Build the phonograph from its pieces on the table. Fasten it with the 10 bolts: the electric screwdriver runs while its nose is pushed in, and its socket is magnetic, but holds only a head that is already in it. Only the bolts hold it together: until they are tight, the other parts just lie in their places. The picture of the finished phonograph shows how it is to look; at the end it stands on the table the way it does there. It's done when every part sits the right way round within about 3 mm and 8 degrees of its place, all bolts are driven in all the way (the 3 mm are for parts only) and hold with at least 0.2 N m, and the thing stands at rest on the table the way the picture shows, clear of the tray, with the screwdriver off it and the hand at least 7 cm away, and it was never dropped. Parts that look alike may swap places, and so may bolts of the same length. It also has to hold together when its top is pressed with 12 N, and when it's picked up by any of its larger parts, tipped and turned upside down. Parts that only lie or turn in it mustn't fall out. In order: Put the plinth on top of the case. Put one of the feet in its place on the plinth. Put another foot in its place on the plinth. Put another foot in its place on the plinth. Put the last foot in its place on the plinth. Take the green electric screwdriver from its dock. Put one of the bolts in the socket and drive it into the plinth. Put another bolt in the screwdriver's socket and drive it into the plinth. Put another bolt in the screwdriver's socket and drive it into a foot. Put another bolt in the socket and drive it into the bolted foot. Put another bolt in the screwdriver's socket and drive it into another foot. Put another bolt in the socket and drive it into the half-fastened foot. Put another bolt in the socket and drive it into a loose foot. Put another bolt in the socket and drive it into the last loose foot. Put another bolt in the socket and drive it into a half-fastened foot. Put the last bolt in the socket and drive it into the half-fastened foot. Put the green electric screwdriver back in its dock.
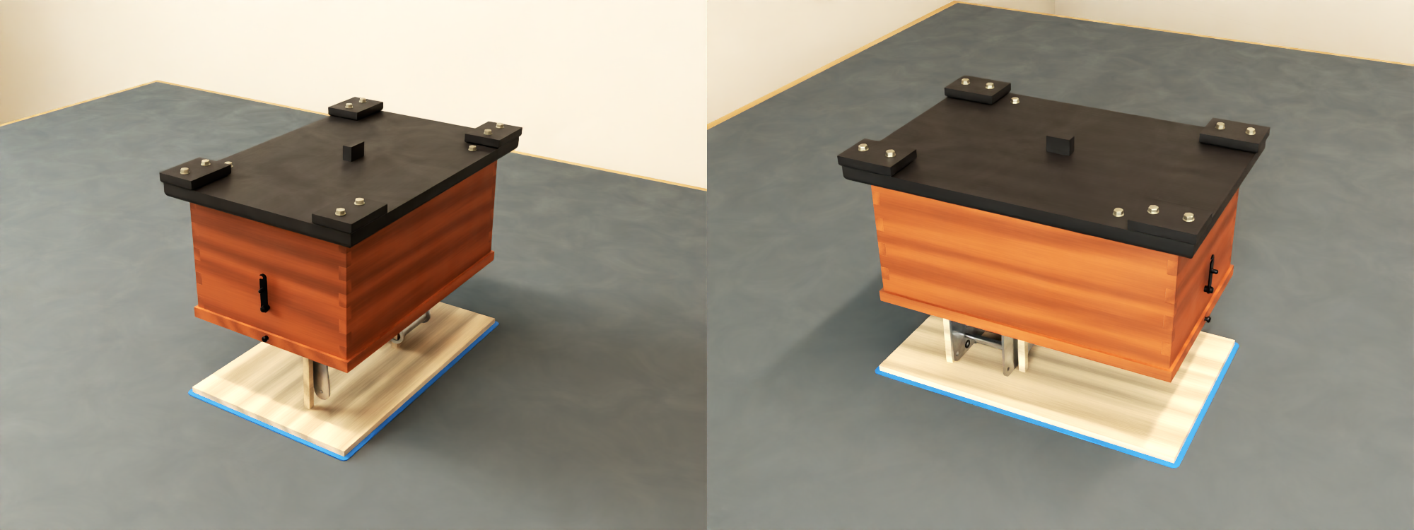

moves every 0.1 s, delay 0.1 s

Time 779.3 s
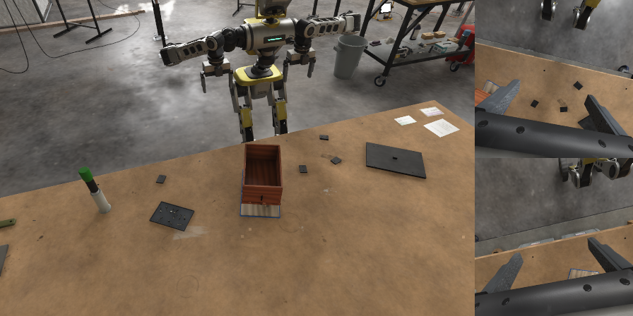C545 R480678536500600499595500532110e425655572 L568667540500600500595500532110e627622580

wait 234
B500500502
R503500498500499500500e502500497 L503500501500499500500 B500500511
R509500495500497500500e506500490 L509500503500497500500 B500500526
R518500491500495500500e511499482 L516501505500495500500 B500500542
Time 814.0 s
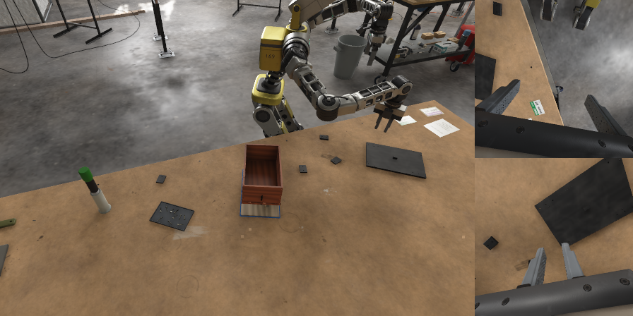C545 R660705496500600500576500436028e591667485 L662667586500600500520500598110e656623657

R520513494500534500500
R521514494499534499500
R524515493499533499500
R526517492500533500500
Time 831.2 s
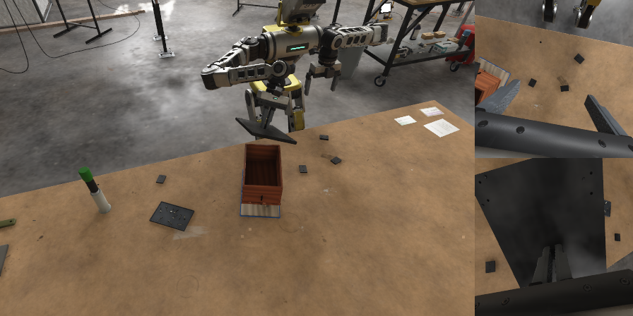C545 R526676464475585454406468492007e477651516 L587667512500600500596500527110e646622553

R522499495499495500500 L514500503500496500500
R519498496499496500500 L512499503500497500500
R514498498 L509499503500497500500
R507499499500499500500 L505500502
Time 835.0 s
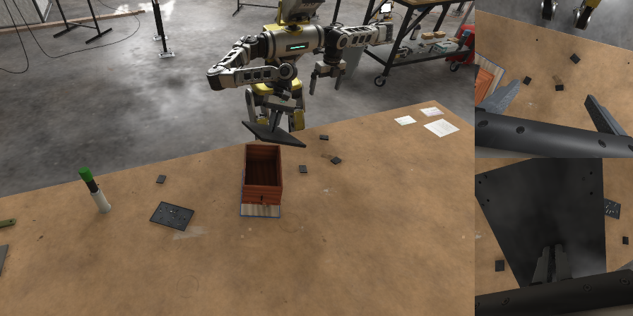C545 R533677459479588457405472488007e483651513 L592666513500600500595500532110e651622554

R490515473518510487500 Le499503501
R490511473517511488500e519497492
R492512476517510489500
R493515478514509491500
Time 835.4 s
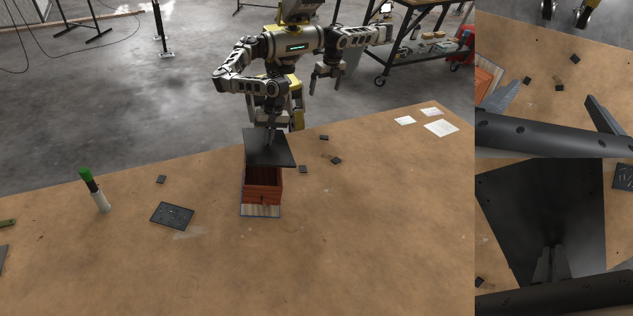C545 R529683448492599485400492498007e488651511 L592666513500600500595500532110e651622554

R493525482511507494500
R495524489506504497500
R498520496
R499511500
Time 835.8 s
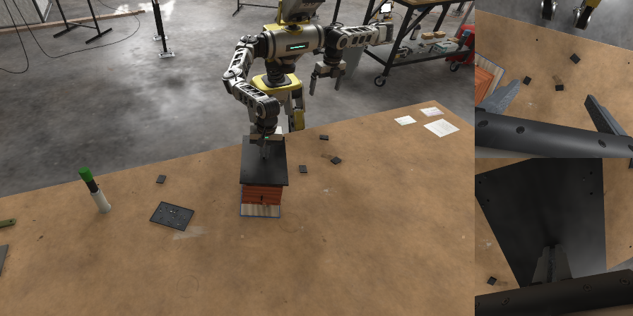C545 R526693442500600500400500506007e499651508 L592667513500600500595500532110e651622554

R499504501
hold
hold
hold
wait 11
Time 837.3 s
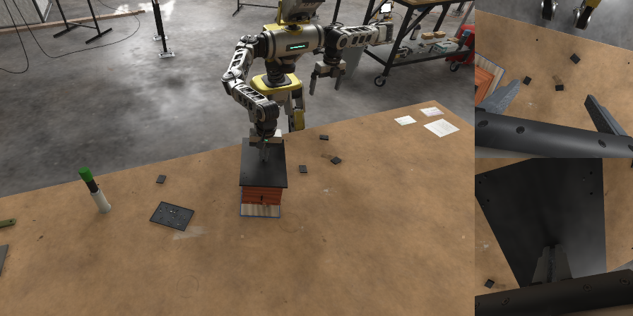C545 R526696442500600499400500506007e498653508 L592667513500600500595500532110e651622554

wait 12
R500499500
R499501500
R499503499
R499503500
R500503500
R500502500
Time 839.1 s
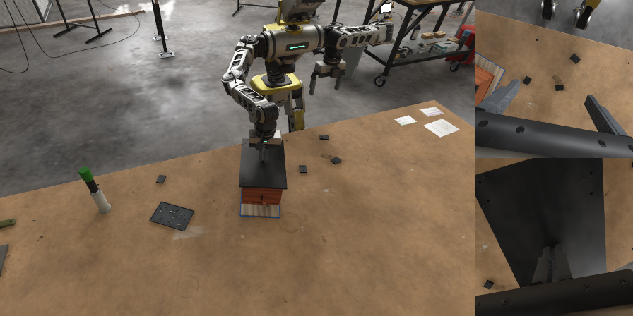C545 R526697442500600499400500506007e498653508 L592667513500600500595500532110e651622554

R501502500
hold
hold
R500500500
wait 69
R500501500500500500514
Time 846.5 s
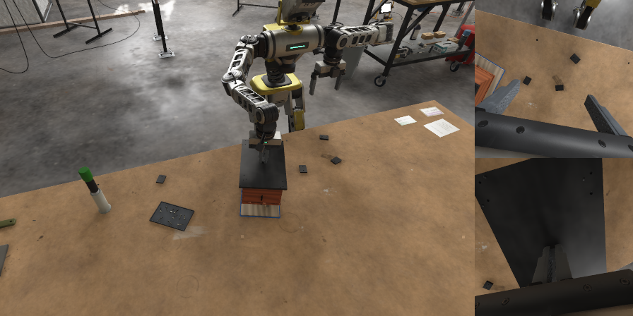C545 R526698442500600499400500506007e498654508 L592667513500600500595500532110e651622554

R500501500500500500512
hold
hold
R500495500 L502505501500501500460
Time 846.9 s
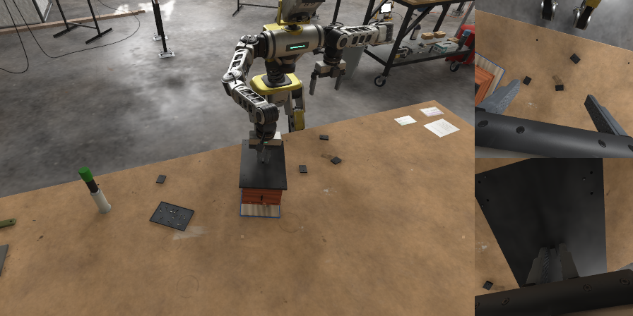C545 R526698442500600500400500506019e498654508 L592667513500600500595500532110e651622554

R499486500 L505514504500502500460
R499479506500500500533 L510525507500505500462
R498475518 L513535509500507500500
R497475528 L514541510500510500500
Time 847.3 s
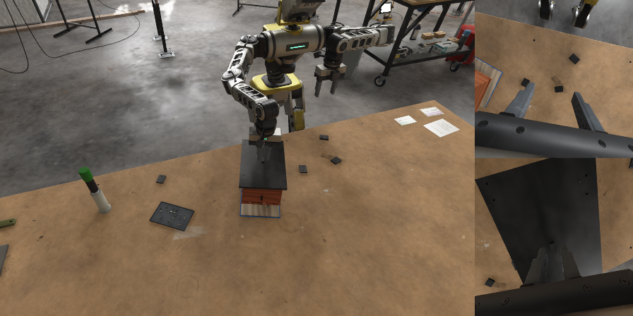C545 R525693443500600499400500506037e497652508 L595673515500600500596500528063e655625554

R495477536 L515544511500512500500
R494480541e462490516 L515545511500514500500
R494482544e461482519 L516545512500515500500
R494486546e465485520 L516546513500515500500e516524509
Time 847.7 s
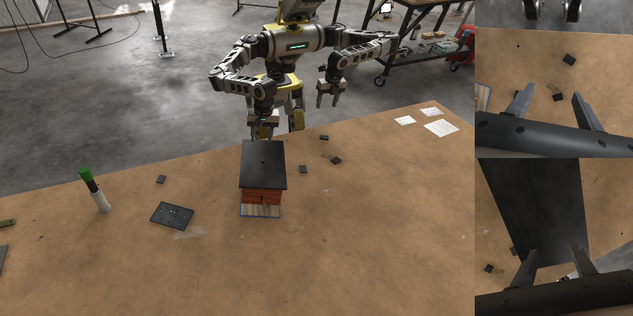C545 R524682457500600499400500506052e483650514 L601692519500600500599500511063e663635556

R494493547 L517548513500514500500
R494496545 L517546512500512500500
R494497544 L515544511500510500500
R494501538 L512545510500508500500
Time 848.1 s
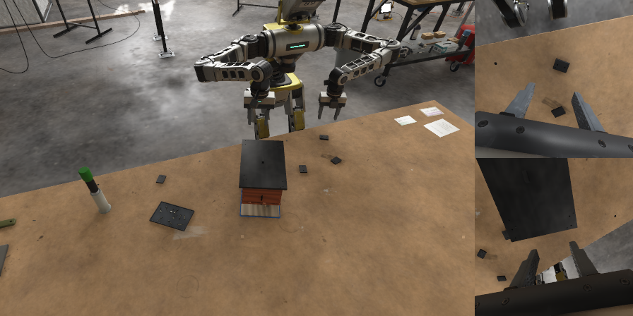C545 R521678477500600498400500506052e469646522 L608712525500600500599500490063e670645560

R496502526 L508542508500506500500
R498502515 L505535505
L502526502
L500516501
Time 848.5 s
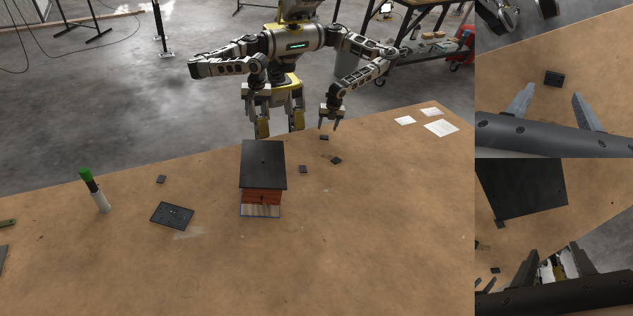C545 R519679489500600499400500506052e462647528 L612730528500600500598500481063e673655562

R501500500 L500507500
hold
R500500500
hold
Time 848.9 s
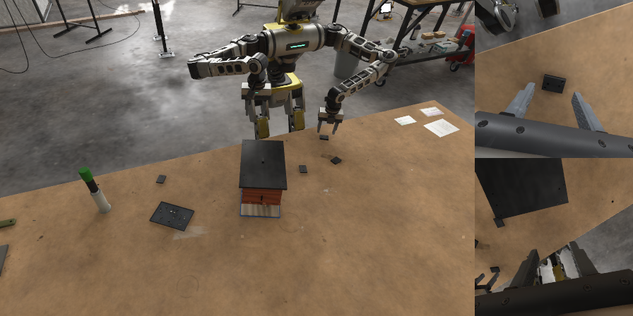C545 R520679490500600499400500506052e463647528 L612735528500600500598500481063e672657562

hold
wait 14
L499505500
L499511501
L500514501
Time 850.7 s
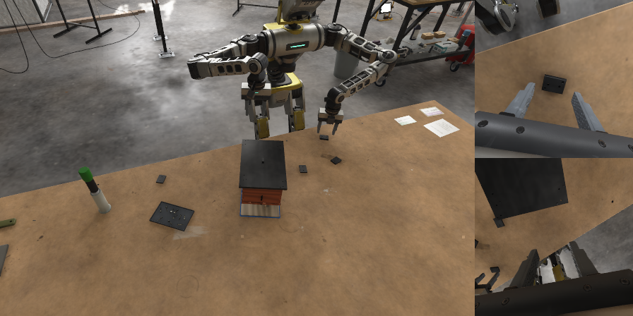C545 R520679490500600499400500506052e462647528 L612736528500600500598500481063e672657562

L501514501
L501513500
L500511500
L500507500
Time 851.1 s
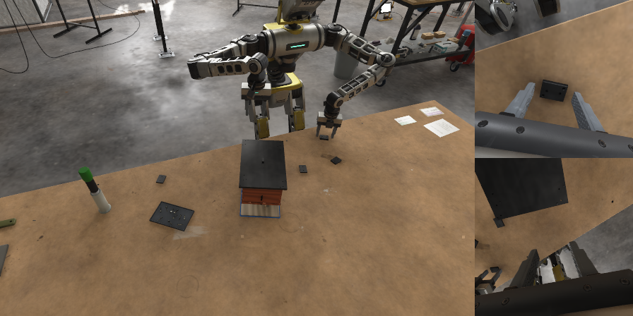C545 R520679490500600499400500506052e462647528 L612742529500600500598500481063e671661562

hold
hold
L500500500500500500460
L500500500500500500460
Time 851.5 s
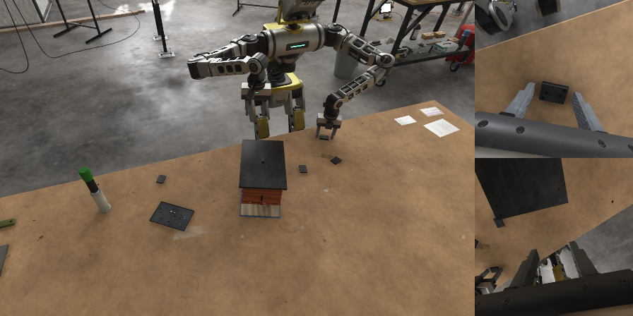C545 R520679490500600499400500506052e462647528 L612743529500600500598500481060e671662562

L500500500500500500460
L500500500500500500490
L500500500500500500490
L500500500500500500490
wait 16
R508498499503501497500 L500493501
R518496498507502493500 L499484501
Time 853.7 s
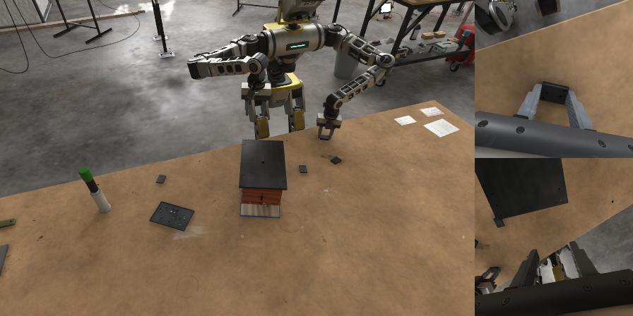C545 R520679490501600500400501506052e462647528 L612743529500600500598500481042e671662562

R529493496513503487500 L496477497498494502500
R537491495518505482500 L492475492495486506500
R540490494522506480500 L488476488493479510500
R538490495524505479500 L486478486493474512500
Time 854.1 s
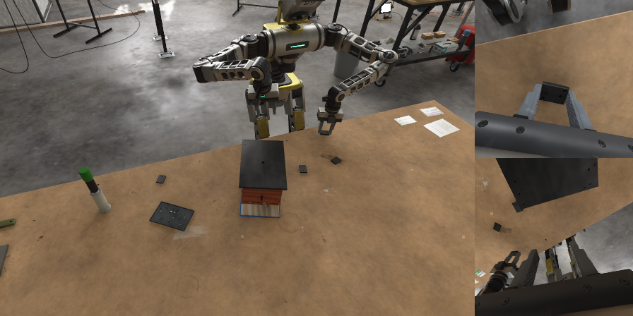C545 R533675488523595521403520515052e469648522 L610733527494600494600506495042e673658563

R535489495525505478500 L485480486493472515500
R532489495525505479500 L486482486494471516500
R536487494525505480500 L487483487495472517500
R541485493525504480500 L488483488496473519500
